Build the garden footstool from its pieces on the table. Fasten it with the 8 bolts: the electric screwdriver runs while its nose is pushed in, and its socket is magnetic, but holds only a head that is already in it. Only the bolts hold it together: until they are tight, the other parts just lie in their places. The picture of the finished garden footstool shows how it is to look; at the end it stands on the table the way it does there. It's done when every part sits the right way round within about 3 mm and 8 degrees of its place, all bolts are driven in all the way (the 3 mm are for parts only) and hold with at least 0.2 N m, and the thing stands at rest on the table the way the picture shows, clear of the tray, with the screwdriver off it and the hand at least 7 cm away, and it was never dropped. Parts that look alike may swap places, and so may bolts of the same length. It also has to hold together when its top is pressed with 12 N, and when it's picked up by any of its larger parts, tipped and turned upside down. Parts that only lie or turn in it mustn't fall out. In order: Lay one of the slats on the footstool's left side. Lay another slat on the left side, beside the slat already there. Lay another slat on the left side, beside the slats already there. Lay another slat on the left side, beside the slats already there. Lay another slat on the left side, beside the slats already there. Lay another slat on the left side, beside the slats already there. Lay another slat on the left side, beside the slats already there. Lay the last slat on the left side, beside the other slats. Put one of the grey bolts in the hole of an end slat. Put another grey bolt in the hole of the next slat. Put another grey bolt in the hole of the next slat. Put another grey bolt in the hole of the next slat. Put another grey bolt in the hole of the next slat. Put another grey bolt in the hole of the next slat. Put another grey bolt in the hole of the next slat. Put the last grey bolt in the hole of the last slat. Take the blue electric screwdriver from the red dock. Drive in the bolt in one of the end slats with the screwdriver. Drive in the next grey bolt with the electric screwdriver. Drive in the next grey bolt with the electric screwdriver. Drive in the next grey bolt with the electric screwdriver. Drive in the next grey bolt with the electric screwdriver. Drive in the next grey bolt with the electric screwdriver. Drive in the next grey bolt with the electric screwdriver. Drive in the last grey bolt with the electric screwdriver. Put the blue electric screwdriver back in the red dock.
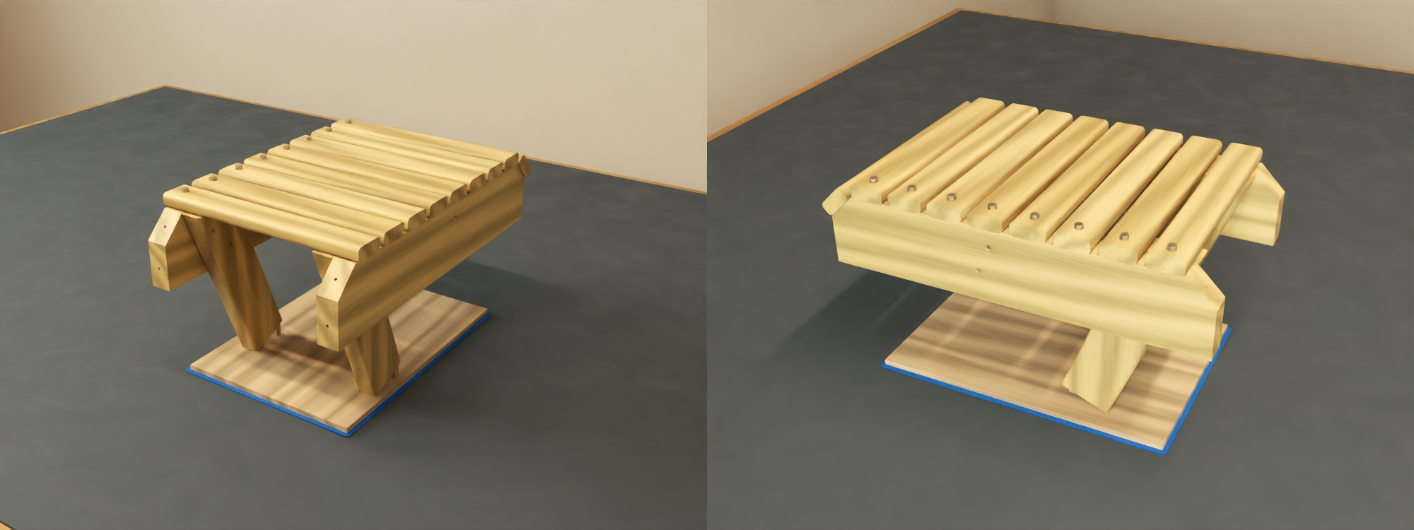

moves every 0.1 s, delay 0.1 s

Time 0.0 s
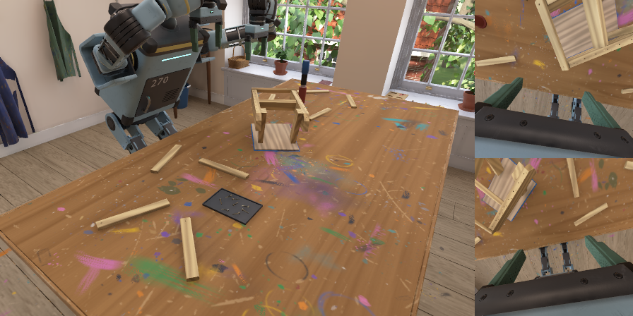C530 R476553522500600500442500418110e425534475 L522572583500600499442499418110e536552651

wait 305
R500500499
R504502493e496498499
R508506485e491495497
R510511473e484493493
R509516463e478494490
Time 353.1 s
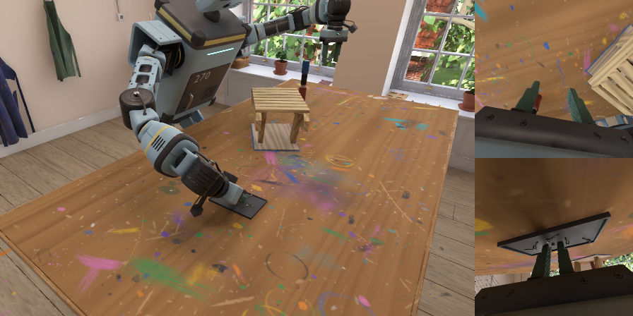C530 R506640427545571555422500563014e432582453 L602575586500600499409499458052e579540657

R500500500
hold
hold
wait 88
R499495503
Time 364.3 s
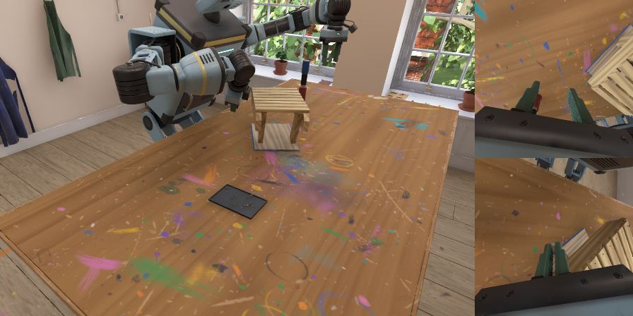C530 R501600514487582555536452580006e439560450 L602575586500600499409499458052e579541657

R518488543495513520500
R520489543495513519500
R521490543495513518500
R522491543494512516500
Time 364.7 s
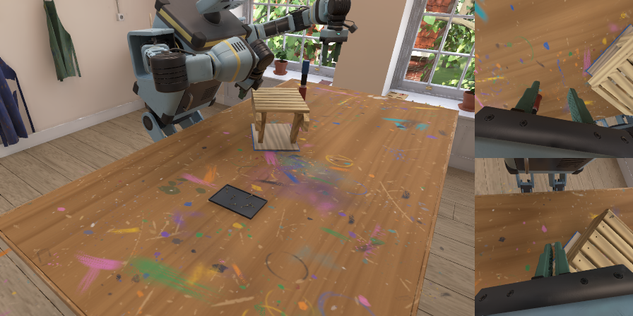C530 R509595533473581552562473574006e463554458 L602575586500600499409499458052e579541657

R522491543494510515500
R521493539494509513500e543486530
R518497534495508511500
R513500527497505507500
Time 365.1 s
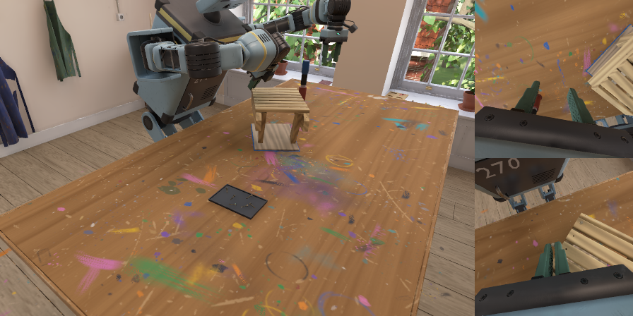C530 R518592550463579549575494566006e482549470 L602575586500600499409499458052e579540657

R509502520498503504500
R507502514499502502500
R505504509
R503505505
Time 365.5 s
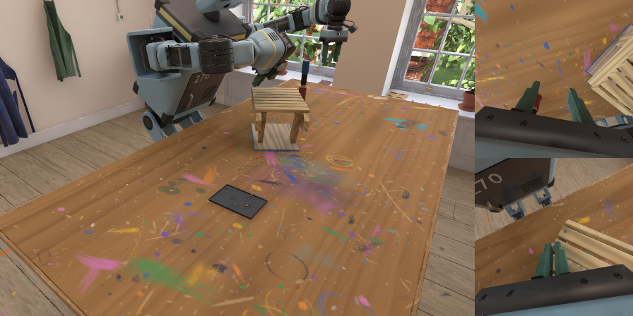C530 R521594557461578549577498564006e487549476 L602575586500600499409499458052e579540657

R501504503
R501503501
hold
hold
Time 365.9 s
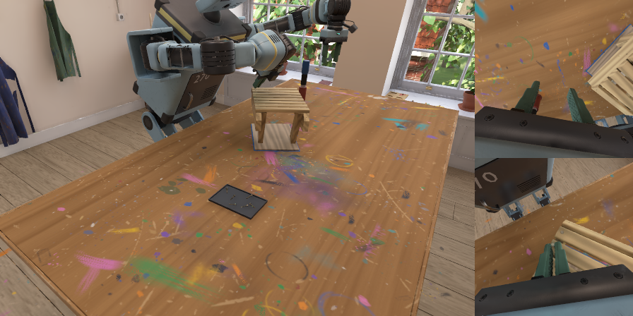C530 R521595557462578549577498564006e488550476 L602575586500600499409499458052e579540657

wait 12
R500502500
R500503501
R500502500
R500501500
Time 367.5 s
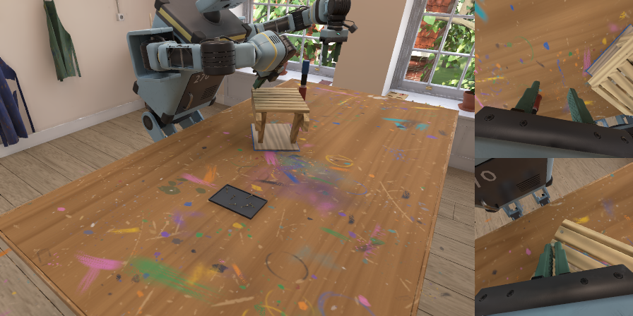C530 R522596557462578549577498564006e488550476 L602575586500600499409499458052e579540657

R500501500
R500502500
R500502500
R500502500
R500502500
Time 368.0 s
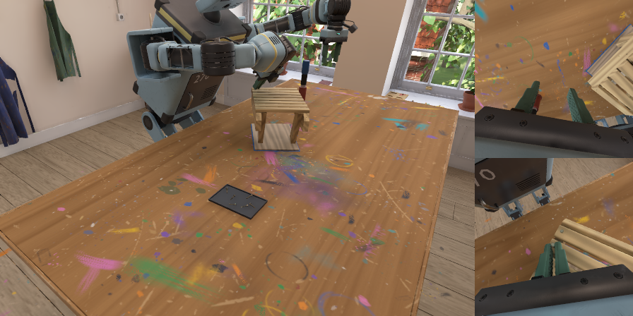C530 R522596558462578549577498564006e488551476 L602575586500600499409499458052e579540657

R500502500
R500502500
R500502500
R500503499
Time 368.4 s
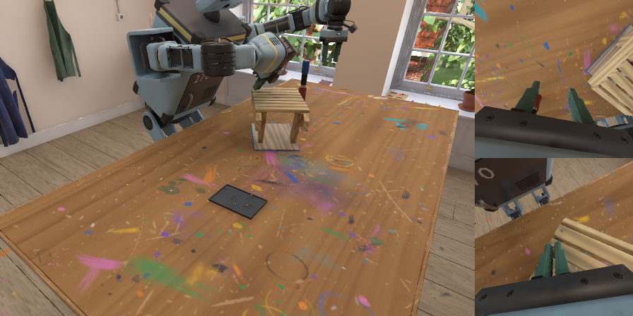C530 R522597557462578549577498564006e488551476 L602575586500600499409499458052e579540657

hold
hold
R500500500
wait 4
R500500500500500500515
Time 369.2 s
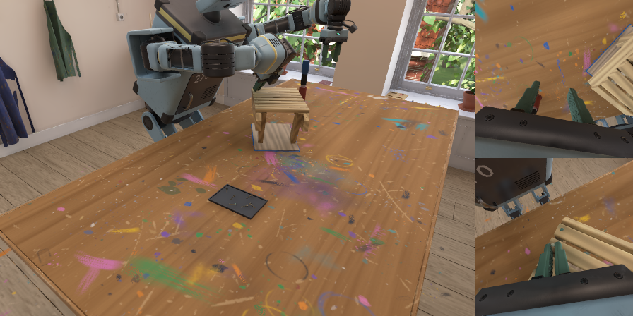C530 R522598557462578549577498564006e488551476 L602575586500600499409499458052e579540657

R500500500500500500509
hold
hold
hold
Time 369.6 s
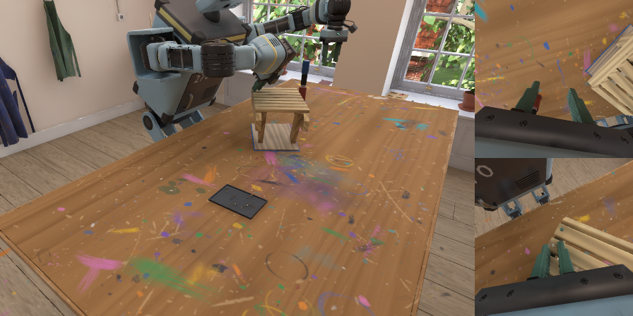C530 R522598557462578549577498564015e488551476 L602575586500600499409499458052e579540657

R500498500
R500497501
R500494501
R500492500
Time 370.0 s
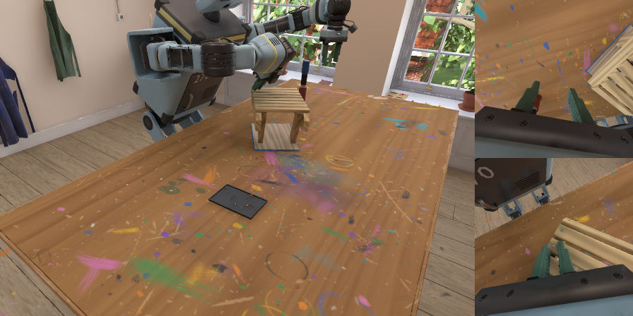C530 R522597558462578549577498564015e488551476 L602575586500600499409499458052e579540657

R500490500
R500491500
R500494500
hold
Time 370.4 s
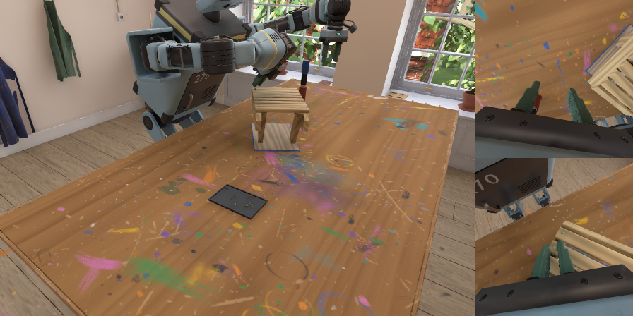C530 R521593557462578549577498564015e488549476 L602575586500600499409499458052e579540657

hold
hold
hold
hold
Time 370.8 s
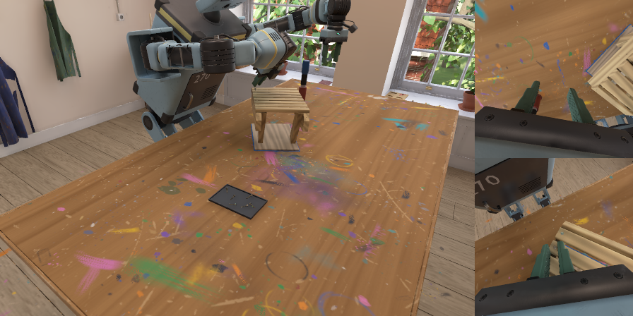C530 R521593557462578549577498564015e488549476 L602575586500600499409499458052e579540657

hold
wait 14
R499498497
R495493491499501501500
R489491481496502502515
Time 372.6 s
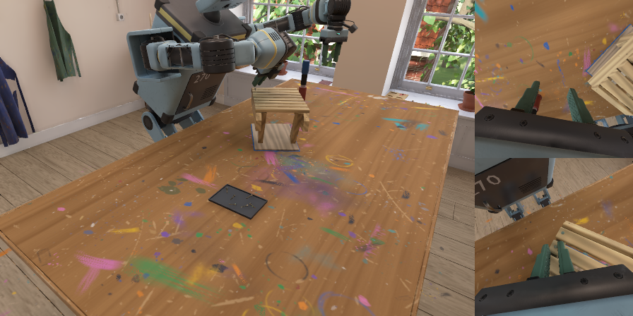C530 R521592556461578549578499563015e487548475 L602575586500600499409499458052e579540657

R482494469492503504500
R478497460488505505500
R475497454485507506500e471480482
R472499452483508507500 Le500499500
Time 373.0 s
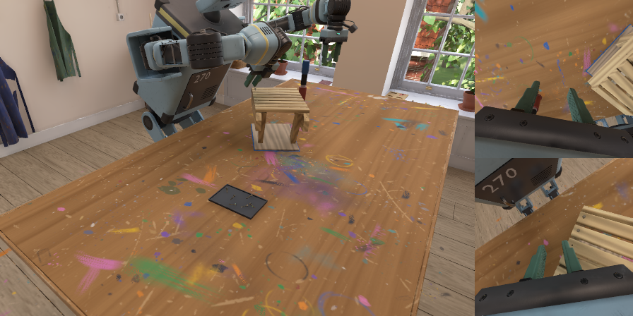C530 R512590539459583538582514556030e476542468 L602575586500600499409499458052e579540657

R471502451482508506500
R472506451481508506500e469486487
R475506451479509505500
R478509451478510504500
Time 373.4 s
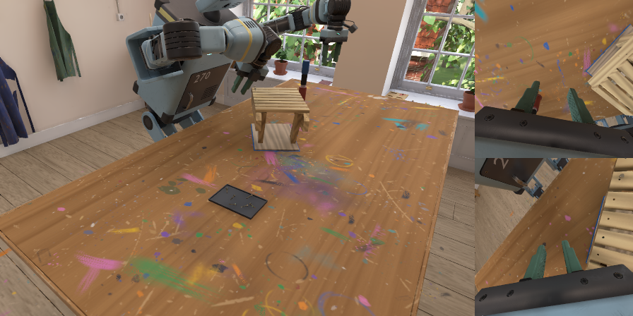C530 R500592518456588520586534538030e462536462 L602575586500600499409499458052e579540657

R483509451478510503500
R487511449478511503500
R490514448477511502500
R493518447476511500500e487497497
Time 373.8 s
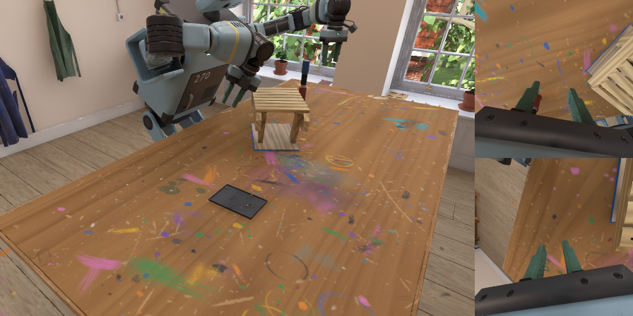C530 R494597496455589498589545510030e453534459 L602575586500600499409499458052e579540657

R496520447476511498500
R500521447477510497500
R503523448477510497500
R506525450478510496500
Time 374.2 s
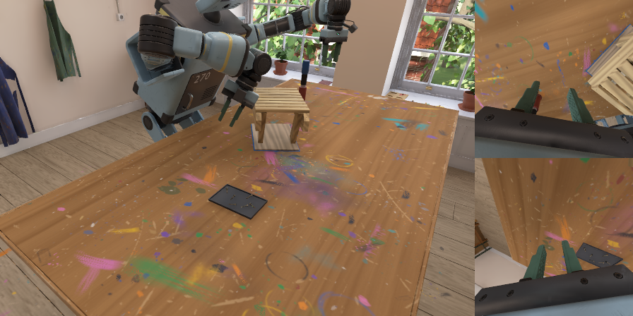C530 R493606474455586476589541480030e450535457 L602575586500600499409499458052e579541657

R509527452478509494500
R510528453479508493500e510509500
R509528453480508493500
R508529454481507493500
